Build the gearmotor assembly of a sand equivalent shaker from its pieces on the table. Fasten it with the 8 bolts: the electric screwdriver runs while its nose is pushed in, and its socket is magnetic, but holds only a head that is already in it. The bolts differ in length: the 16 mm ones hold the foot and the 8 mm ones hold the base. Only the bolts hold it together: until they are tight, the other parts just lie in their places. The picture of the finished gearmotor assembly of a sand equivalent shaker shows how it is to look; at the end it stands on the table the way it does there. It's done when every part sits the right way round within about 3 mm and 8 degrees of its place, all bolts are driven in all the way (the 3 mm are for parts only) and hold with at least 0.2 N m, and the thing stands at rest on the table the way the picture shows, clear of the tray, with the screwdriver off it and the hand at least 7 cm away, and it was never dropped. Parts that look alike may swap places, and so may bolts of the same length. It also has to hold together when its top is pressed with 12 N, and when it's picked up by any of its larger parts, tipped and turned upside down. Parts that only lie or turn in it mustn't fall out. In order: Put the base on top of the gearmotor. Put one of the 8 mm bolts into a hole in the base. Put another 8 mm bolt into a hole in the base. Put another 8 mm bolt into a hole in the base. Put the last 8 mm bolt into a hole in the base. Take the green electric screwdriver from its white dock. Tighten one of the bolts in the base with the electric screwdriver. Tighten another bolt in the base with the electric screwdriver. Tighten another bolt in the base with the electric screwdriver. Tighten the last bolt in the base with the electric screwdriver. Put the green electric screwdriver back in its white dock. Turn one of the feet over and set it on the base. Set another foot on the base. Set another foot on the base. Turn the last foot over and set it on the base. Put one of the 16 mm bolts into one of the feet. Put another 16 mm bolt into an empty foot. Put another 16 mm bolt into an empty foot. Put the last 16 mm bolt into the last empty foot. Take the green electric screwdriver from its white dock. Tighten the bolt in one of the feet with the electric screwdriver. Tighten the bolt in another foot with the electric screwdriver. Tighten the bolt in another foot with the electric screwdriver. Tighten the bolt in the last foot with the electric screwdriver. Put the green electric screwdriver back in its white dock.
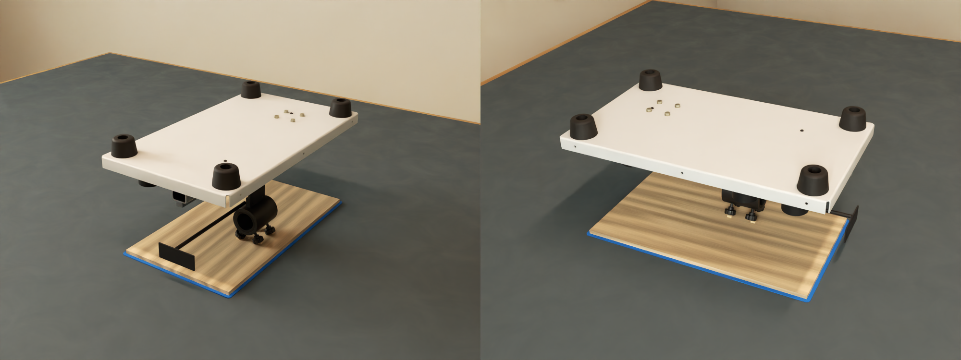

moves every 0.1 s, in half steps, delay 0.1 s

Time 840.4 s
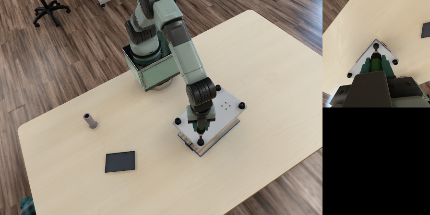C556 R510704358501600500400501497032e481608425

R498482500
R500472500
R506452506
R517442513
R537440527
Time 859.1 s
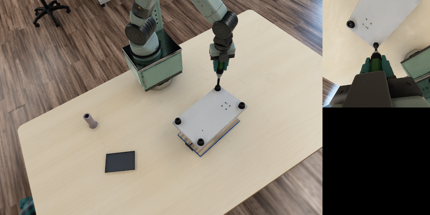C556 R538701429500600501400500497031e484592462

R500508500
hold
hold
hold
R498504500
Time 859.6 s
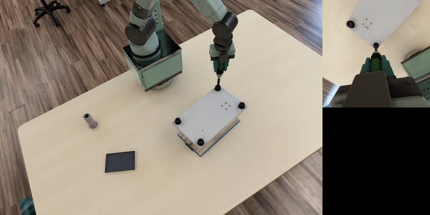C556 R538702429500600501400500497031e484592462

R498506500
hold
hold
hold
hold
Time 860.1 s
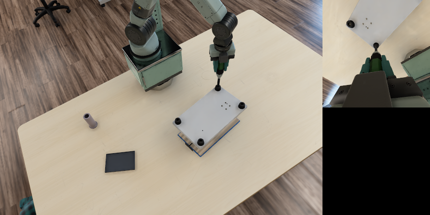C556 R538702429500600501400500497031e484592462

R498506500
hold
R498506500
hold
hold
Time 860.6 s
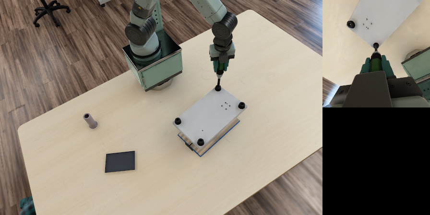C556 R538702428500600500400500497031e484592462

hold
hold
hold
hold
hold
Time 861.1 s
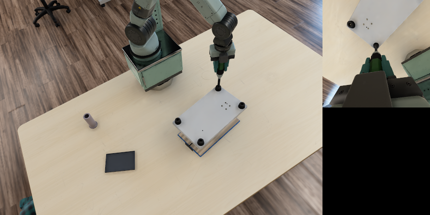C556 R538702428501600500400501497031e484592462

hold
hold
hold
hold
R500506502
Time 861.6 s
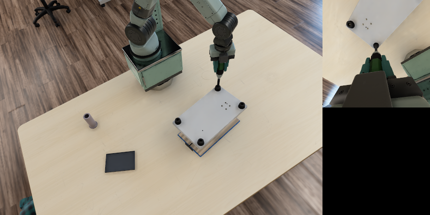C556 R538702428500600500400500497031e485592462

R500508502
hold
R498506500
hold
R498508500
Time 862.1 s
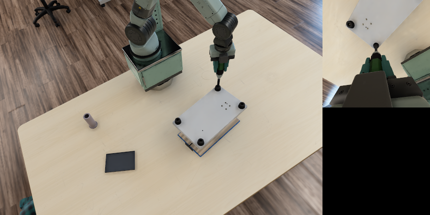C556 R538702428500600500400500497031e485592462

hold
hold
R500506502
hold
hold
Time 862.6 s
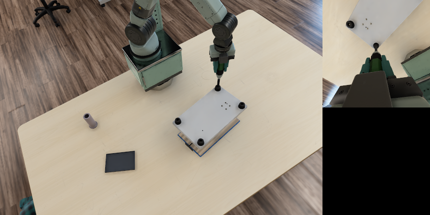C556 R538703428500600500400500497031e485592462

hold
hold
hold
hold
hold
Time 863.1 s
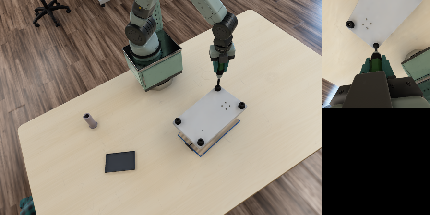C556 R538703428500600500400500497031e485592462

hold
hold
hold
R498508500
hold
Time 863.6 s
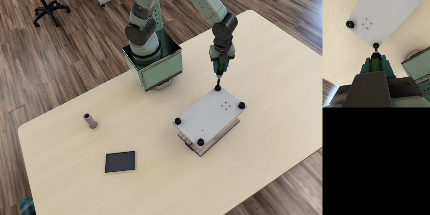C556 R538703428500600500400500497031e485592462

hold
R500506502
hold
R500508502
hold
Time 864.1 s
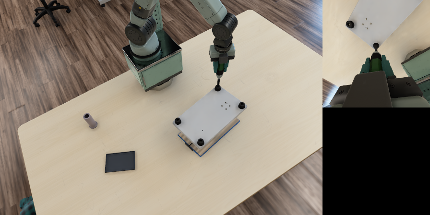C556 R538703428500600500400500497031e485592462

hold
hold
R498508500
hold
hold
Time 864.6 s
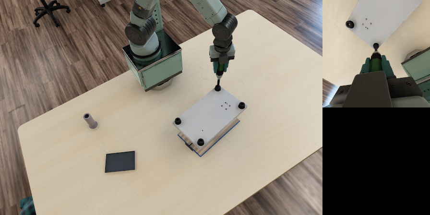C556 R538703428500600500400500497031e485592462

hold
R500508502
hold
hold
hold
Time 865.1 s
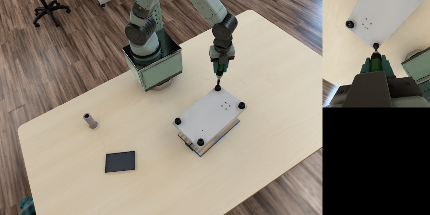C556 R538703428500600500400500497031e485592462

hold
R498508500
hold
hold
R500508502
